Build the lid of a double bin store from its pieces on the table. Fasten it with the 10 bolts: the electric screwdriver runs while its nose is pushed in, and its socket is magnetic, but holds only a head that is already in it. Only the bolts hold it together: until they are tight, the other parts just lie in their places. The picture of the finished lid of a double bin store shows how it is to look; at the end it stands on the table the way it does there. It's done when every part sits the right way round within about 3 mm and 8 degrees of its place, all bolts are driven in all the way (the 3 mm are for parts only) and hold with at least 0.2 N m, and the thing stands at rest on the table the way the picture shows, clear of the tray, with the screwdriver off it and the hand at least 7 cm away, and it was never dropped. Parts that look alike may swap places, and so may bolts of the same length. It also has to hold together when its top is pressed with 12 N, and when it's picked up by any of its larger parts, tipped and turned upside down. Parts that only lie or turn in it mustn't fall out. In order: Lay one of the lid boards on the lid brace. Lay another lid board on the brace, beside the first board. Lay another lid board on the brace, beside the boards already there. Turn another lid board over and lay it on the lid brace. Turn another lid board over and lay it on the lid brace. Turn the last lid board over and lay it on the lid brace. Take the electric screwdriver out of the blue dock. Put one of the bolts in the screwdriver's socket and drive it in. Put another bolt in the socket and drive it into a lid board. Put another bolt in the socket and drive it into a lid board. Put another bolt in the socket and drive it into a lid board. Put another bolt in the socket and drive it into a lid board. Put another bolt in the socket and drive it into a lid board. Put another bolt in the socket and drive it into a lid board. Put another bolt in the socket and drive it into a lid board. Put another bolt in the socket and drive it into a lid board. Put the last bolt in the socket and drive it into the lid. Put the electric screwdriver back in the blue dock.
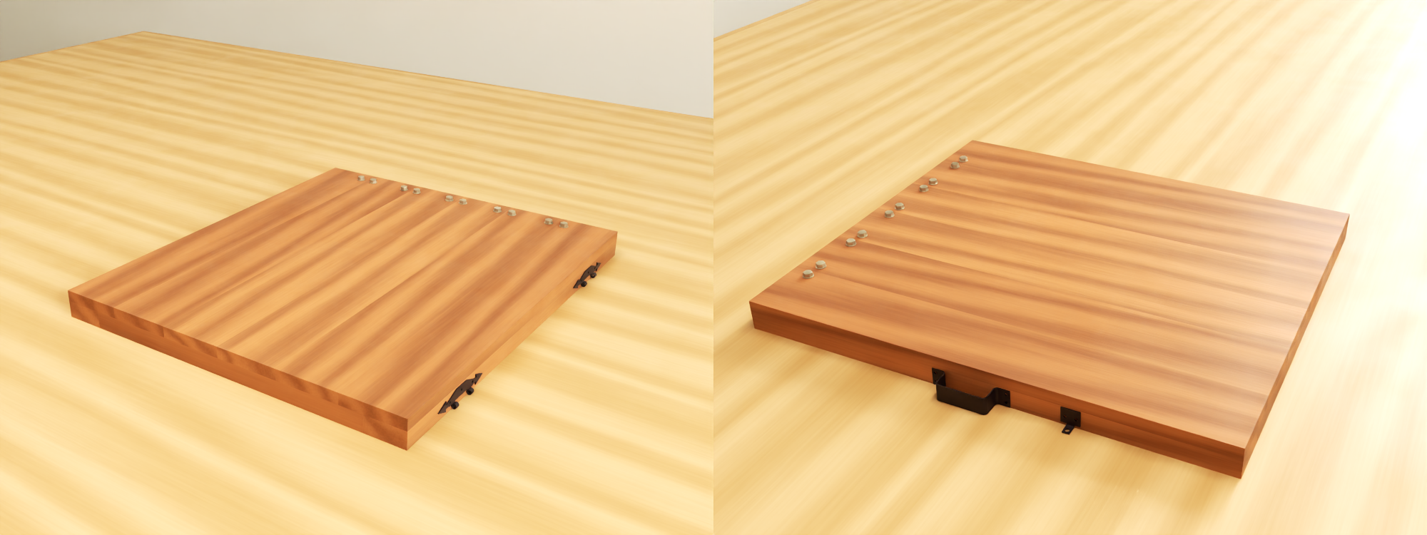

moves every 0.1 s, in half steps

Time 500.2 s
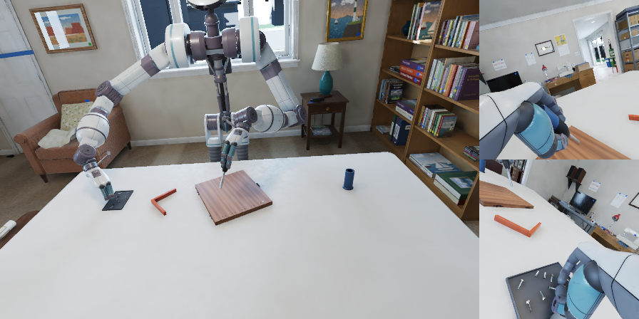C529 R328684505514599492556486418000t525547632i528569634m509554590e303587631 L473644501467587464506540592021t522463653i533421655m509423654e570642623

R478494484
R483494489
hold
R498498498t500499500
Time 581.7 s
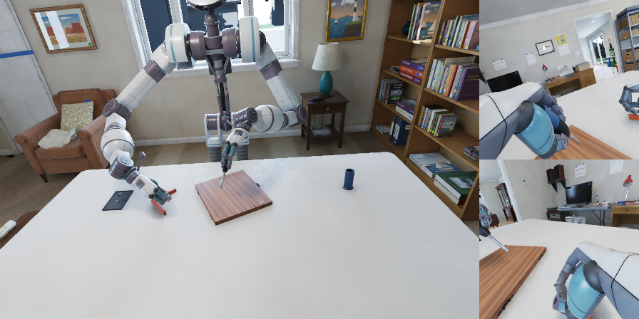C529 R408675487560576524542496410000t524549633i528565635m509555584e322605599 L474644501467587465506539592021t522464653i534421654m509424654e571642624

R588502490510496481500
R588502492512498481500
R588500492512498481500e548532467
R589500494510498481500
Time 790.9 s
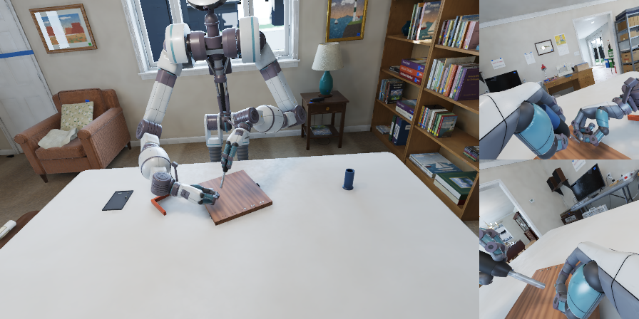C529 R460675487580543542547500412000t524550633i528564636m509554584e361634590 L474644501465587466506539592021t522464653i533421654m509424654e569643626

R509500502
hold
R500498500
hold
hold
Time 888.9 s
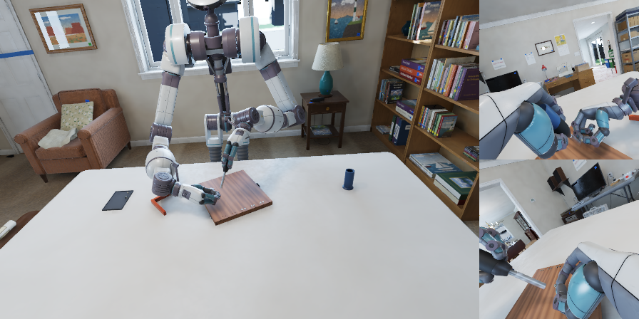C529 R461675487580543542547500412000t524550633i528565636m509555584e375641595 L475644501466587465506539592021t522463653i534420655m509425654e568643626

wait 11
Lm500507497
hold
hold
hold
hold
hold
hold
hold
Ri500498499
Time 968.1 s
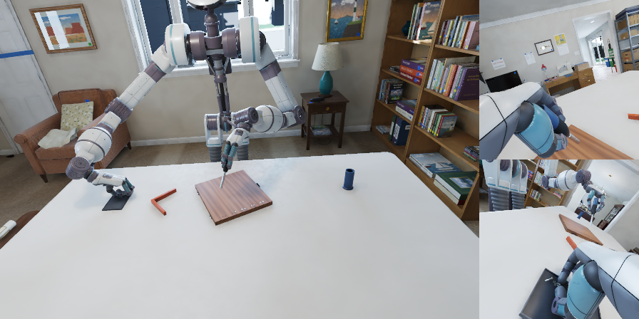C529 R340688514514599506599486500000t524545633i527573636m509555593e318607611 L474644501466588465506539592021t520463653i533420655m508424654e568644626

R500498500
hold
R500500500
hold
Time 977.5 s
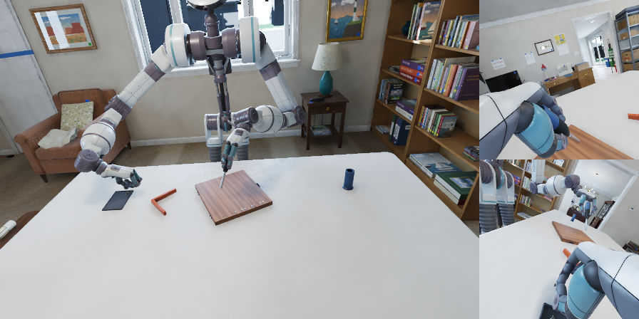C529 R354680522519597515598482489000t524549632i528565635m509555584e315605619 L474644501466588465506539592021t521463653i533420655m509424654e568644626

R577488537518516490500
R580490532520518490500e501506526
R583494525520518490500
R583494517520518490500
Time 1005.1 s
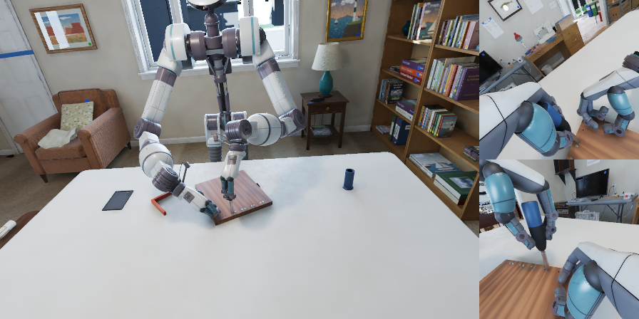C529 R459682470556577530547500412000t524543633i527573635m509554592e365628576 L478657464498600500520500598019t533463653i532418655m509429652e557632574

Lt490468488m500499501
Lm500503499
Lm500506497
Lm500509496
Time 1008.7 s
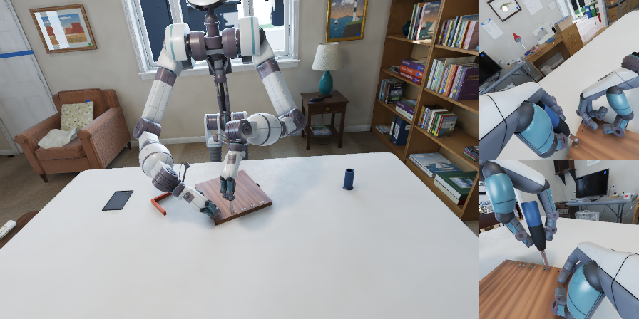C529 R459682470557577530547500412000t524543633i527573635m509554592e365628576 L477656464498600500521500598021t521463653i534419654m510423654e557632574

hold
hold
Lt506468488
hold
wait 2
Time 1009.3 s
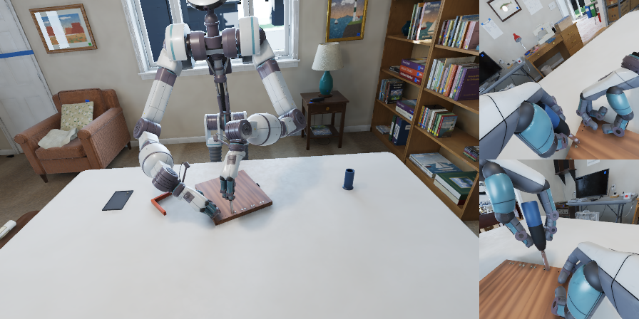C529 R459682470557577530547500412000t524543633i527573635m509554592e365628576 L477656464498600500521500598021t522463653i534419655m510424653e557632574

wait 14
Lt504468488
hold
hold
hold
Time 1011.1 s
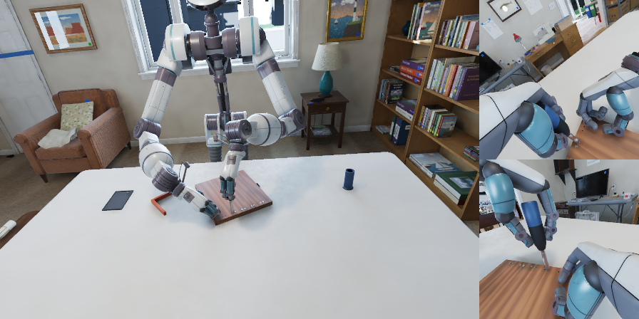C529 R459682470557577530547500412000t524543633i527573635m509554592e365628576 L477656464498600500521500598021t522463653i534419654m510424653e557632574

hold
R500502498
R500506498
R500508500 L500508500
R500510500 L500506500
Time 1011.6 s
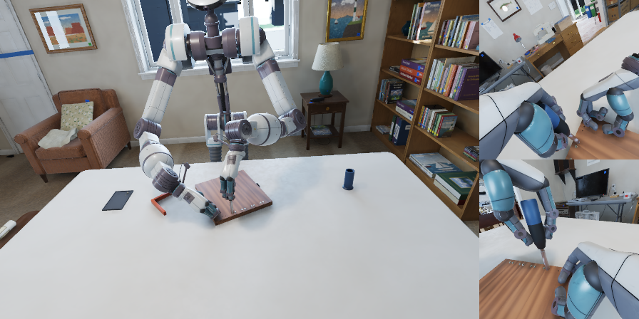C529 R459683470557577530547500412000t524543633i527573635m509554592e365628576 L477656464498600500521500598021t522463653i534419654m510424653e557632574

R500508498 L500504500m499508498
R500506498 L502500500
R500504500 L502496500
L502492500t505468488m500508497
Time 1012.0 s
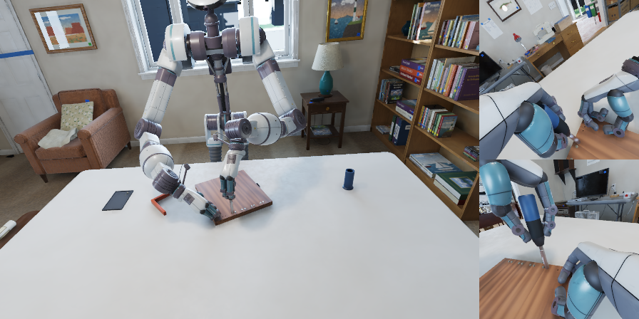C529 R459684470557577530547500412000t524544633i527573635m509554592e366628576 L478655464499600501521500598021t521463653i534419655m509424654e557631574

L500484500
L500474500
R500500502 L500474502
R500496502 L500482502
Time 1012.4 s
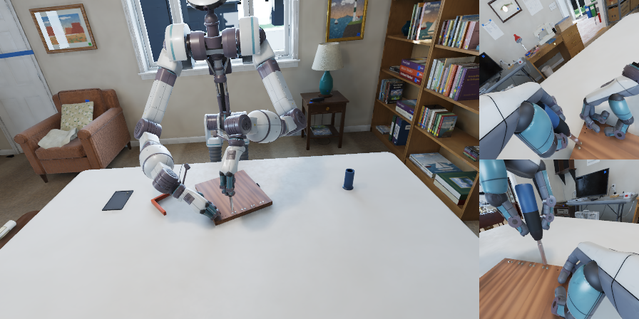C529 R459683470557577530547500412000t524544633i527573635m509554592e365628576 L478651465499600501521500598021t521463653i534419655m509424654e557630572

R500490500 L500488500
R500486500
R500490502
R500496502
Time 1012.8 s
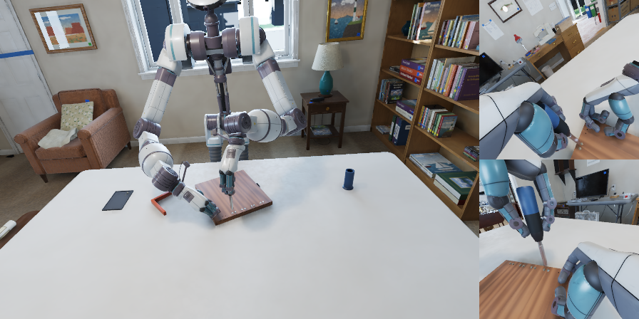C529 R459681470556577530547500412000t524544633i527573635m509554592e364628576 L478650464499600501521500598021t521463653i534419655m509424654e557630572

hold
hold
hold
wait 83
L500500500
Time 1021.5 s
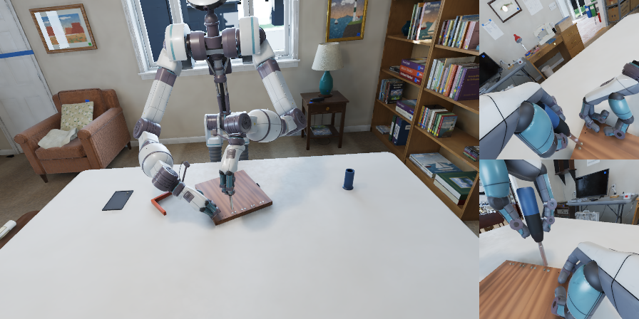C529 R459681470557577530547500412000t524544633i527573635m509554592e364628576 L478650464499600501521499598021t521463653i534419655m509424654e557630572

L500504500
L500508502498500502500
L500508502
L502506500
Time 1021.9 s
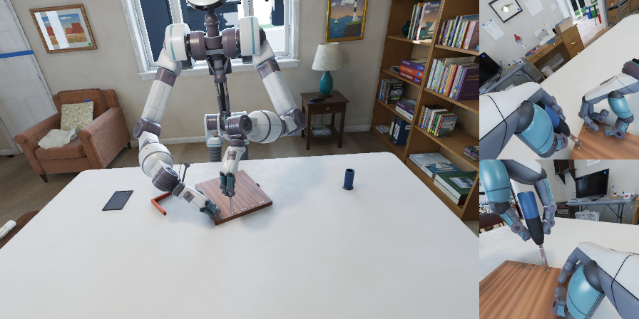C529 R459681470557577530547500412000t524544633i527573635m509554592e364628576 L478652464498600500521500598021t521463653i534419655m509424654e557631573

hold
L500500500
hold
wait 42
L498500500
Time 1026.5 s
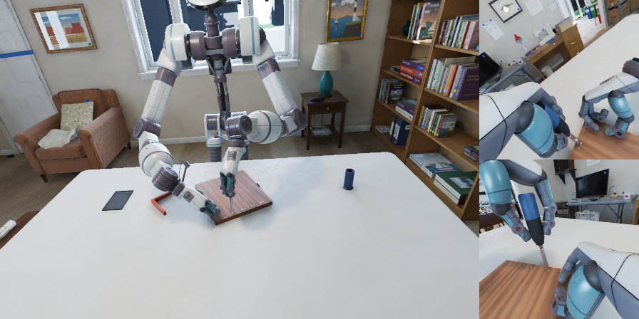C529 R459681470557577530547500412000t524544633i527573635m509554592e364628576 L478652464498600500521500598021t521463653i534419655m509424654e557631573

L498502500
hold
L500502502
L500504500
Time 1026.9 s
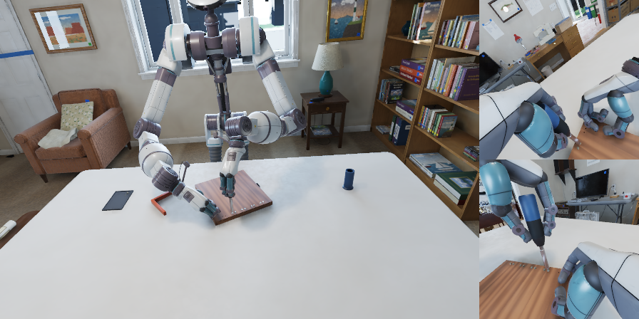C529 R459681470557577530547500412000t524544633i527573635m509554592e364628576 L478653465498600500521500598021t521463653i534419655m509424654e557631573

L500508500
L500508500
L500508500
L500506500
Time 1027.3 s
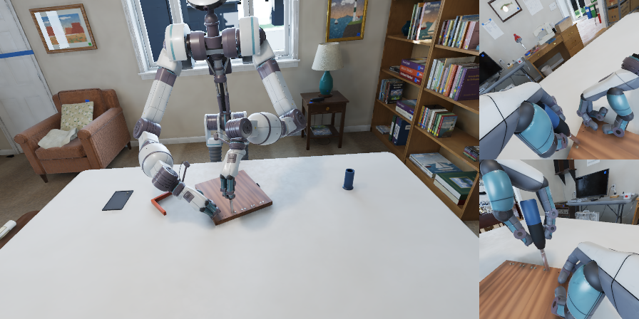C529 R459681470556577530547500412000t524544633i527573635m509554592e364628576 L478655464498600500521500598021t521463653i534419655m509424654e557632574

L500506500
L500498500
hold
hold
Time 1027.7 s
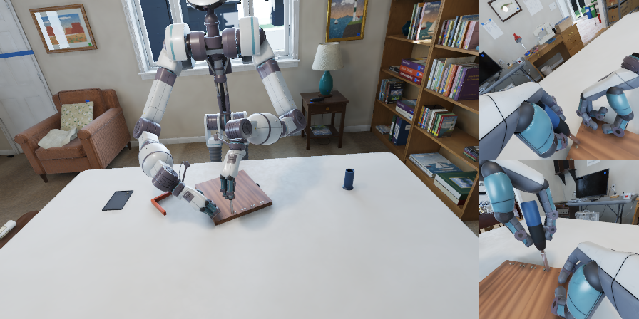C529 R459681470557577530547500412000t524544633i527573635m509554592e364628576 L478656464498600500521500598021t521463653i534419655m509424654e557632574

hold
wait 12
L500502500
L500508500
L500512502
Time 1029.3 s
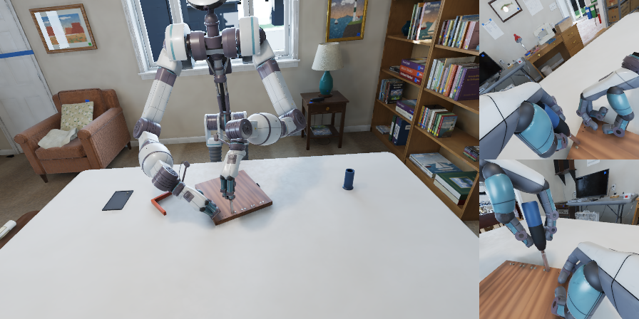C529 R459681470557577530547500412000t524544633i527573635m509554592e365627576 L478656464498600500521501598021t521463653i534419655m509424654e557632574

L500516502
hold
L500512500500500500500t501468488
Lt493468488m500501499
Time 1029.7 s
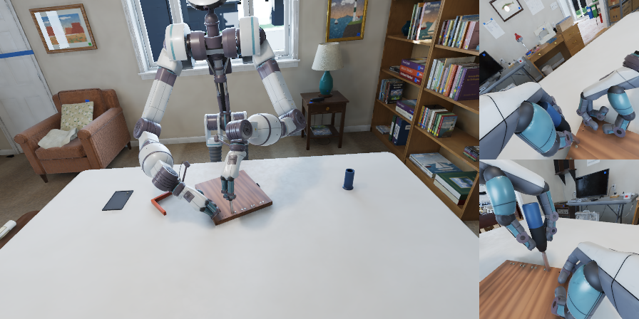C529 R459681470556577530547500412000t524544633i527573635m509554592e365628576 L478657464497600500520501598020t529463653i532418655m509428653e557632575

Lt490468488m501500500
Lt496468488m500505498
hold
Lt504469489m500509497
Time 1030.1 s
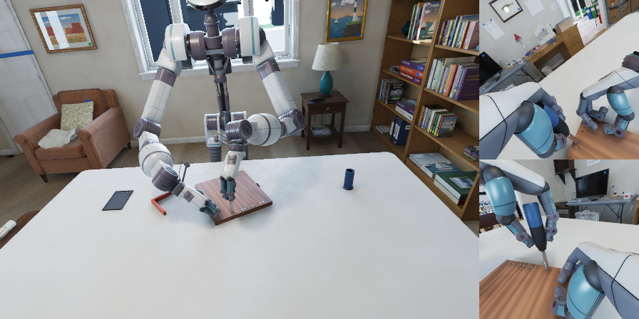C529 R459681470557577530547500412000t524544633i527573635m509554592e365628576 L477657464497600499521501598020t519462653i534419655m509423654e557632575

Lm500510497
hold
Lt506469489
R500500498
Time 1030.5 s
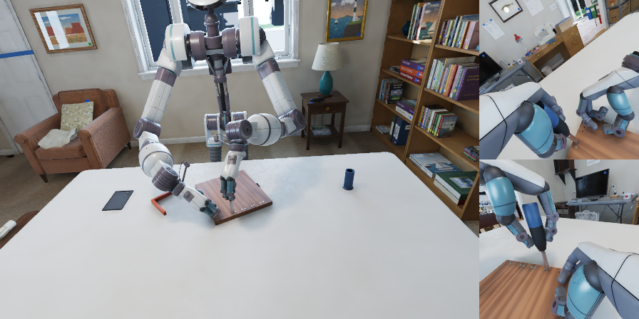C529 R459681470557577530547500412000t524544633i527573635m509554592e365628576 L477657464497600499521501598021t519462653i534420654m509423654e557632575

R500504498
R500508498
R500510500
R500508500 L502508500t506469489
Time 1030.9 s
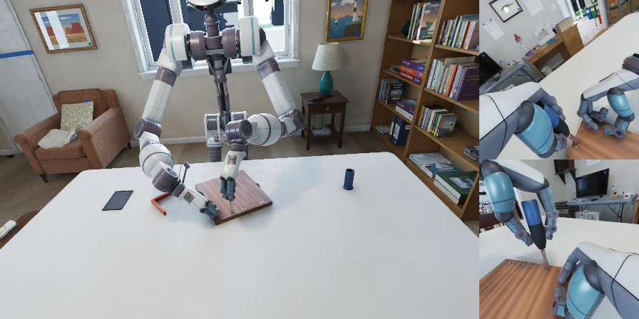C529 R459683470557577530547500412000t524544633i527573635m509554592e365628576 L478657464497600499521501598021t520462653i534420654m509423654e557632575

R500508498 L500506500
R500508498 L500504500
L500500502m500509497
L502494502t506468488
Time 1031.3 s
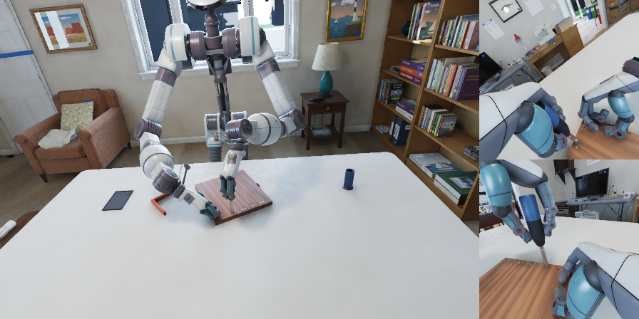C529 R459684470557577530547500412000t525544633i527573635m509554592e366628577 L478656465497600500521501598021t520463653i534420654m509424654e557632575

L500492500
L500484500
Rt499500501 L500476500
R500498500 L500474500
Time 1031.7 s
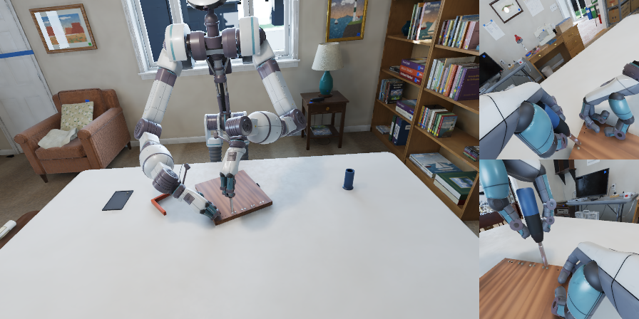C529 R459683470556577530547500412000t524543633i527573635m509554592e365628576 L478652464498600500521501598021t521463653i534419655m510424654e557631574

R500496502 L498482502
R500490500 L500488500
R500488500 L500496500
R500490500
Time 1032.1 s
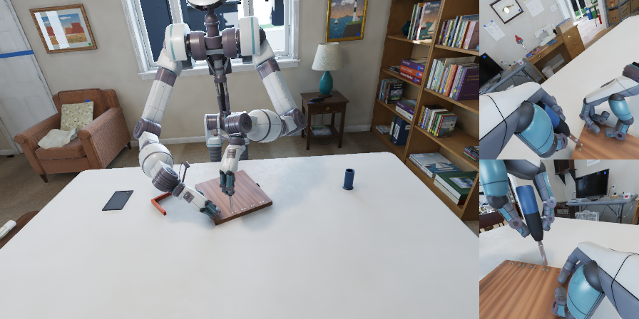C529 R459681470556577530547500412000t524543634i527573635m509554592e365628576 L478650464498600500521501598021t521463653i534419655m510424654e557631573

hold
hold
hold
Lt506468488
hold
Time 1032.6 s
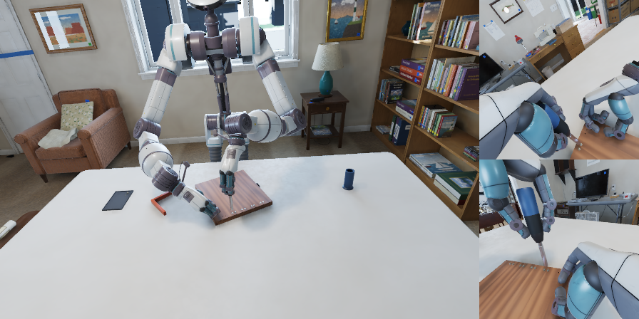C529 R459681470556577530547500412000t524543634i527573635m509554592e365628576 L478650464498600500521501598021t521463653i534419655m510424654e557631573

hold
hold
Lm500508497
R500500500
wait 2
Lt504468488
hold
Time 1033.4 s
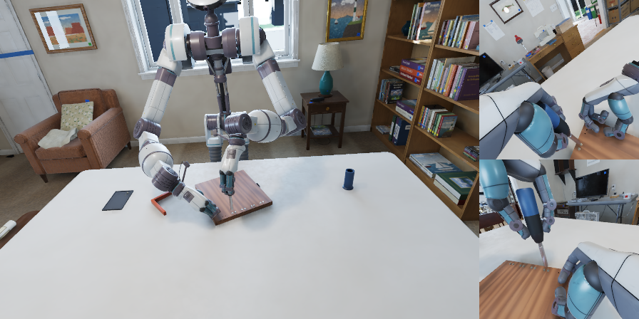C529 R459681470557577530547500412000t524543634i527573635m509554592e365628576 L478650464498600500521501598021t522463653i534419655m510424654e557631573

hold
hold
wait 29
R497496503 L501494504
R493490504 L500490508498500502500
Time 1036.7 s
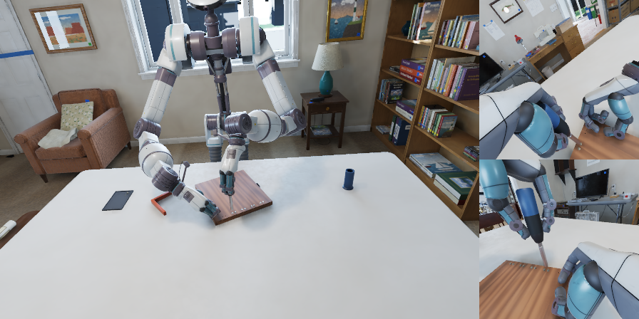C529 R459681470556577530547500412000t524543634i527573635m509554592e364628576 L478650465498600500521501598021t522463653i534419655m510424654e557631573

R481482506498498502500 L498486521495498505500
R470476511497496503500 L497482535492498510500
R452470516493496504500 L499480551486496513500t504468488
R437468523491494506500 L502480565481496518500
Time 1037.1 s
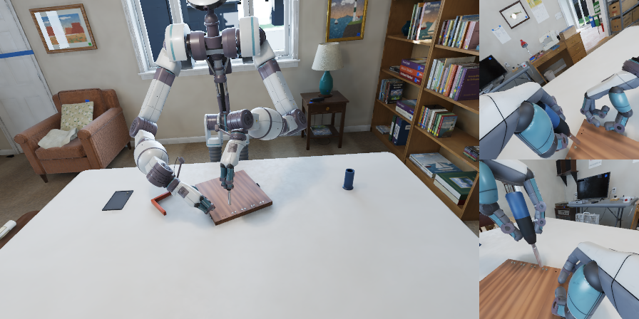C529 R452676472554579529549498413000t524543634i527573635m509554592e358626579 L477647471491599493519508598021t522463653i534419655m510424654e561634581

R426470528491492506500 L500486578478496521500
R419474531491492506500 L499492582478494523500
R414480530491490508500 L499498582478494521500e527526619
R412482531491490508500 L496498578480494521500
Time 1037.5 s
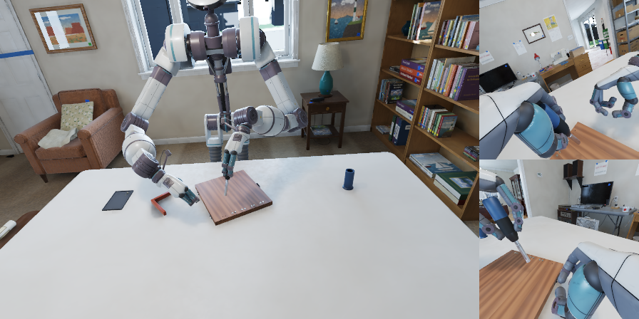C529 R434670478548584525554495416000t524543634i527573635m509554592e344621587 L476644488476594476512527595021t522463653i534419655m510424654e567641605

R411486531491490508500 L494500567483496518500
R409490532490490508500e441468539 L493504553488498513500
R411492531490492508500 L493502536491498508500
R410494529491492506500 L494502522
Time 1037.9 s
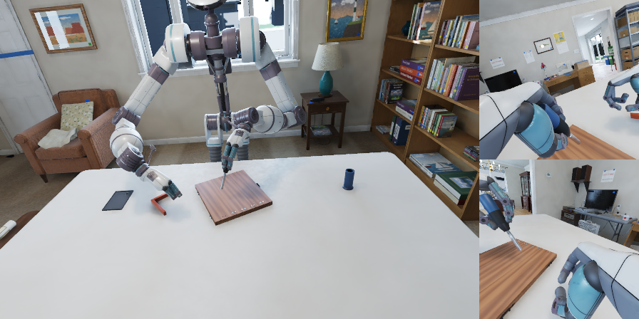C529 R415668484541589521560491420000t524543634i527573635m509554592e331615596 L475644499467588466507538592021t521463653i534419654m510424654e568643624

R411498531491490506500 L496500511
R411500531491490508500
R411502531491492508500
R411502531490492508500
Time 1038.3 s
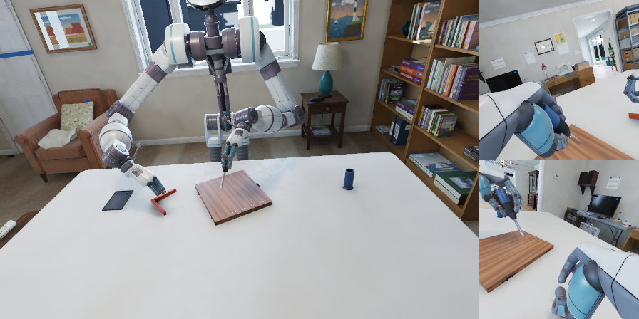C529 R395668491535592516565489425000t524543634i527573635m509554592e322609606 L474644501467588466506538592021t521463653i534419654m510424654e567644625

R409502532490490508500
R409504532491492508500
R411506533491492508500e465464538
R413508533490492508500
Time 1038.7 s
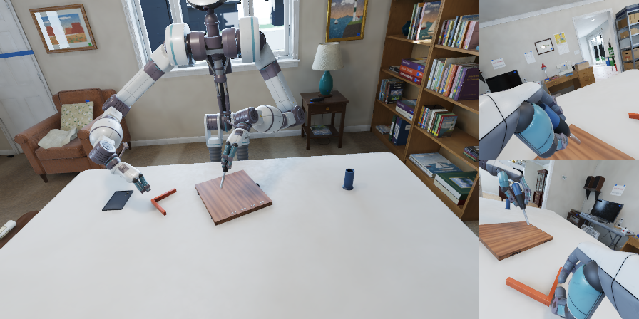C529 R375669498528595511571487430000t524543634i527573635m509554592e314602615 L474644501467588466506538592021t521463653i534419654m510424654e567644625

R412510531490492508500
R413516533491490508500
R412518531491490508500
R414522530490492508500
